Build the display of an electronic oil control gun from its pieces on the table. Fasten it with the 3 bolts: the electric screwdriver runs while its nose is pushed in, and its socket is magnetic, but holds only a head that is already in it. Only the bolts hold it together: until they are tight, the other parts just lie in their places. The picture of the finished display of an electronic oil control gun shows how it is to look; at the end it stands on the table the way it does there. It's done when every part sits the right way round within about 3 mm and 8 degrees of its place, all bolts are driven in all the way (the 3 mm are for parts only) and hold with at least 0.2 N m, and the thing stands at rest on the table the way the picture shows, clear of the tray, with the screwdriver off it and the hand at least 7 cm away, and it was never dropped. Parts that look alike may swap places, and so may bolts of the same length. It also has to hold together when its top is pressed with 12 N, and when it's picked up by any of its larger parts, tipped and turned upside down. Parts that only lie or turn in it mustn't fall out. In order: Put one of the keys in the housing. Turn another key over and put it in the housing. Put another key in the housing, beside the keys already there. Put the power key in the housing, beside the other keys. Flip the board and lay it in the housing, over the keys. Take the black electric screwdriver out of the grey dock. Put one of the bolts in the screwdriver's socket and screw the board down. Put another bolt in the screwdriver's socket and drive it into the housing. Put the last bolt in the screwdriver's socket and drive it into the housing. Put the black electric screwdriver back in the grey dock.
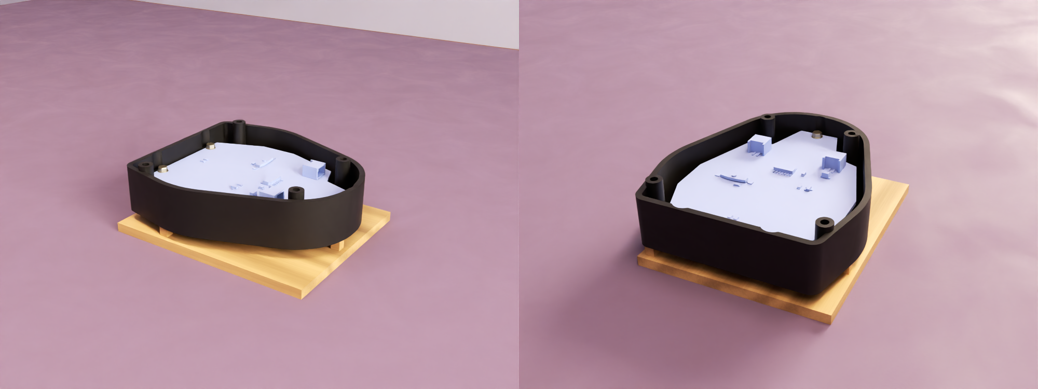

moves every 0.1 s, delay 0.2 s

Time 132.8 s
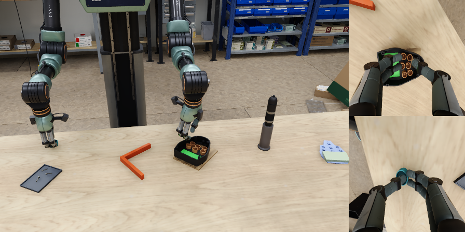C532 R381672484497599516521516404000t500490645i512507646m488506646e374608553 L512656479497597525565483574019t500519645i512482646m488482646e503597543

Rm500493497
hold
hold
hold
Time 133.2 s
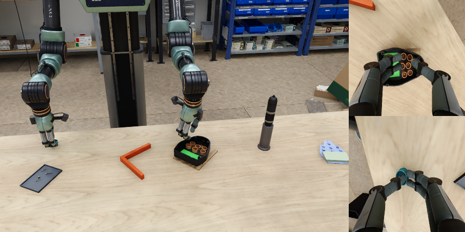C532 R381672484497599516521516404000t500490645i512506646m488505646e374608553 L512656479497597525565483574019t500519645i512482646m488482646e503597543

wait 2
R500498501 L499499502
R500490500i500493497 L499499505498500500500
R500482499500501500500 L499500508496500500500
R502475498500504500500 L499500512494500499500
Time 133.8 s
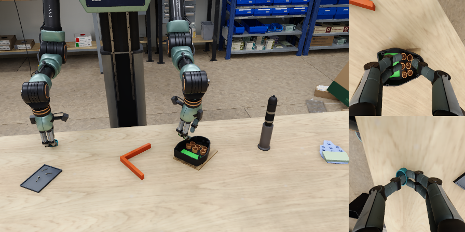C532 R382671484497599516521516404000t500490645i512505646m488505646e374608553 L512656479497597525565483574019t500519645i512482646m488482646e503597543

R505473495501508500500t500514493 L498499515492500499500
R507479486503515499500 L498498518490500499500
R509486478504522499500 L498498520488500498500
R510489476505525499500t500513494i500491497m500492497 L497499521488500498500
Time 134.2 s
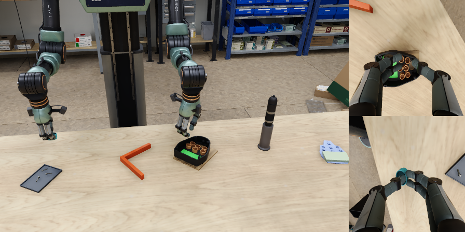C532 R383662482499598517512517402000t500490645i512505646m488505646e373608551 L511656484498599515565490576019t500519645i512482646m488482646e501602552

R510489477505525499500 L496499521488500498500
R510488477504526499500 L497499521488500498500
R511488477504525499500i500492496 L498500521489500499500
R510489479504524499500 L498501517491500499500
